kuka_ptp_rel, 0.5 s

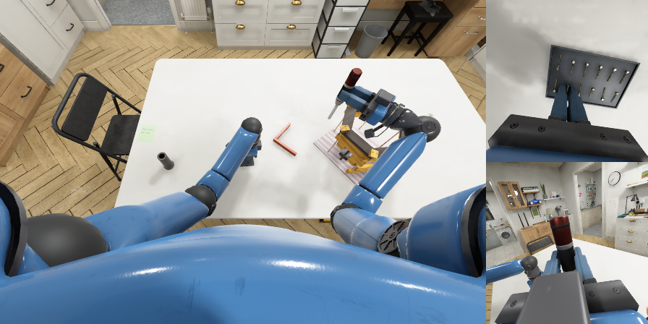R joints 40 16 105 90 -91 -59, 549 -318 379, 63 77 0, 77 -63 0, 30. L joints -30 23 69 0 -93 -55, 511 -29 20, -1 1 -100, 100 9 -1, 9. Torso joints 681. Base. Head 0 64. Camera 92 0 826, 44 0 -90, 0 -100 0

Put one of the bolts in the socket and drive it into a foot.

R: GRIP(0.0)
L: PTP_REL {A1 0.02, A2 0.04, A3 -1.06, A4 0.17, A5 1.11, A6 0.00}
L: GRIP(9.4)
